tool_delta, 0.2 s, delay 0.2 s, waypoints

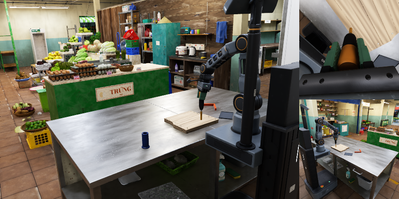R 324 437 1515, -19 98 -2, -14 0 99, 32. Base. Camera 1415, -1 28 96, 100 4 0

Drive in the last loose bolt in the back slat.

R580456516500501499468 B500500500
